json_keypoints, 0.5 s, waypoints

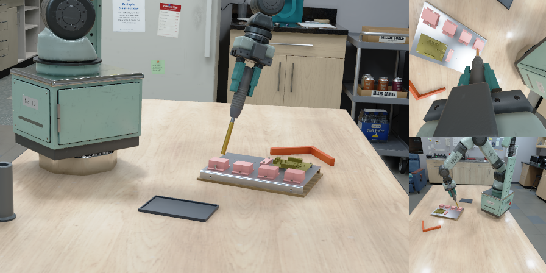R 273 298 212, 2 -34 -94, -41 -86 30, 31. Camera 1439 -890 502, -71 66 -24, 67 74 4
{"arm": {"points": [270.8, 338.3, 324.6, 283.2, 319.6, 204.0, 262.1, 275.7, 219.5]}}

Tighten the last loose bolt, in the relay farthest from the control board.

{"arm": {"points": [288.3, 244.3, 350.1, 292.5, 240.2, 229.9, 284.0, 222.2, 231.9]}}
